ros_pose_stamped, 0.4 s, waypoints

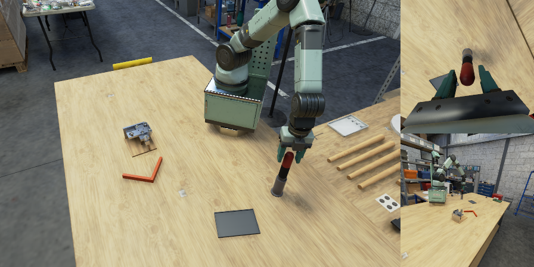R 354 266 198, 0 0 -100, -25 97 0, 52. Camera 1030 166 841, -71 -24 -66, -32 95 1
pose: {position: {x: 0.3541, y: 0.2663, z: 0.1983}, orientation: {x: 0.128, y: -0.992, z: 0.002, w: 0.002}}
gripper: {position: 0.0516}

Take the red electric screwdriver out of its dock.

pose: {position: {x: 0.3537, y: 0.2669, z: 0.1709}, orientation: {x: 0.130, y: -0.991, z: -0.003, w: -0.003}}
gripper: {position: 0.0116}
